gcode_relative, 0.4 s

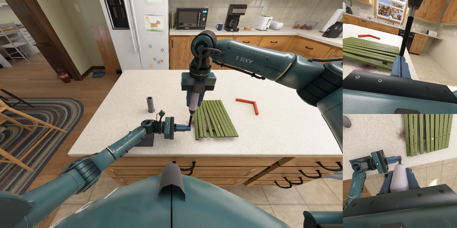R 472 -90 249, 0 0 -100, 1 -100 0, 33. L 471 -86 85, -3 -100 -1, -100 3 0, 1. Base. Head 0 45. Camera 111 0 545, 71 0 -71, 0 -100 0

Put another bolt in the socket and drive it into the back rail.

T1 G91 G1 X0.4 Y-0.2 Z2.5 A0.0 B0.0 C0.0 S0.3
T2 G91 G1 X0.0 Y0.0 Z0.0 A0.0 B0.0 C0.0 S0.0
